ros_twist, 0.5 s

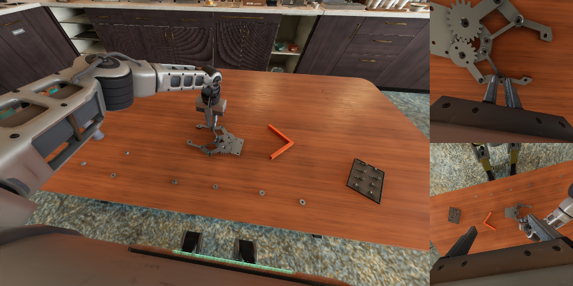R 337 -52 1238, -1 0 -100, 0 100 0, 110. L 565 88 804, 0 0 -100, 17 98 0, 16. Base. Head 8 52. Camera 114 10 1250, 61 8 -79, 14 -99 0

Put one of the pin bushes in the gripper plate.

right_twist: {linear: {x: 0.000, y: 0.000, z: 0.000}, angular: {x: 0.00, y: 0.00, z: 0.00}}
right_gripper: {position: 0.110}
left_twist: {linear: {x: -0.002, y: -0.001, z: -0.011}, angular: {x: 0.00, y: 0.00, z: 0.00}}
left_gripper: {position: 0.000}
cmd_vel: {linear: {x: 0.000, y: 0.000}, angular: {z: 0.000}}
head: {pan: 0.00, tilt: 0.00}
